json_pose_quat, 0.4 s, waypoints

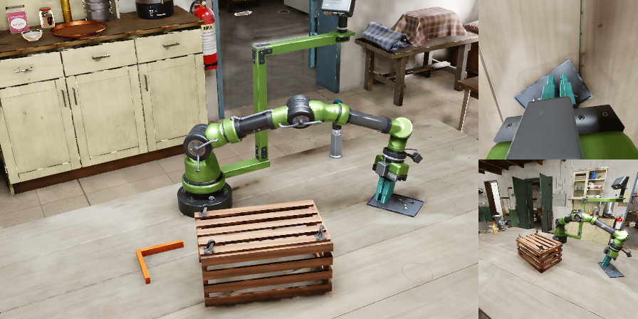R 265 473 25, 3 -24 -97, -99 -13 0, 12. Camera 1514 -548 981, -81 36 -46, 42 90 -4
{"arm": {"position": [0.265, 0.473, 0.025], "rotation": [0.082, 0.746, -0.654, 0.093], "gripper": 0.012}}

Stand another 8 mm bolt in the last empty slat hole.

{"arm": {"position": [0.265, 0.473, 0.015], "rotation": [0.081, 0.749, -0.651, 0.093], "gripper": 0.000}}
